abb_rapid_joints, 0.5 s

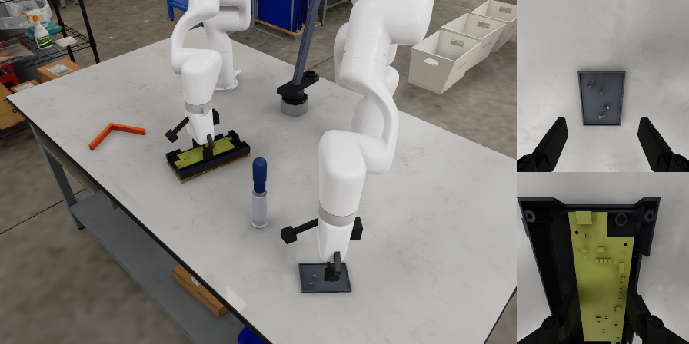R joints 51 19 -9 126 4 35 52, 421 -13 45, 1 -1 -100, -23 -97 0, 61. L joints -7 17 -17 125 8 40 -74, 504 525 74, 0 0 -100, -70 -71 0, 89. Camera 1011 800 818, -54 -52 -66, -70 72 0
T_ROB_R: MoveAbsJ [50.8,19.0,-9.3,126.4,4.0,34.7,51.9], vmax, fine, tool0;
T_ROB_R: g_MoveTo 61.2;
T_ROB_L: MoveAbsJ [-7.4,16.6,-16.5,124.5,7.6,39.7,-73.6], vmax, fine, tool0;
T_ROB_L: g_MoveTo 89.0;

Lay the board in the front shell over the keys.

T_ROB_R: MoveAbsJ [50.8,19.1,-9.3,126.4,4.0,34.5,51.9], vmax, fine, tool0;
T_ROB_R: g_MoveTo 76.1;
